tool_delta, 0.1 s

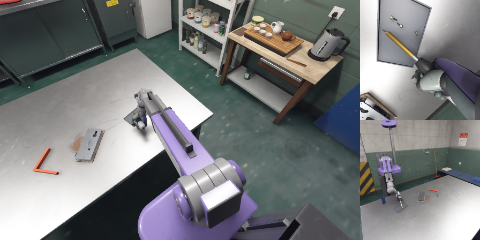R -288 852 539, -75 40 -52, 47 88 -1, 0, tips 36 66 101, 19 31 73, 6 29 74, -8 26 69, -20 27 70. Base. Head -38 55. Camera 894, 0 82 57, 100 0 0

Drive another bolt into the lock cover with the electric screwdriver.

R504500500499500500500t498505498i501498492m500501500r500502483l502500480
